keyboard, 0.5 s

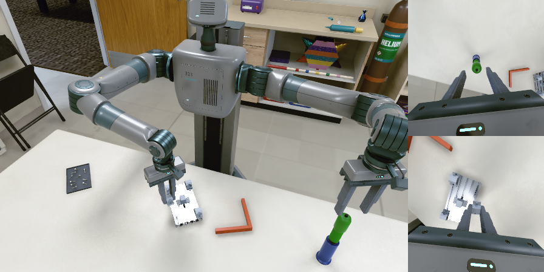R -123 806 645, 0 100 1, -87 1 -50, 24. L 404 621 464, -1 100 0, -100 -1 -9, 62. Base. Camera 889, 0 63 78, 100 -1 0

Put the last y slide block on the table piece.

R> d21 f32 s28 e7 x24
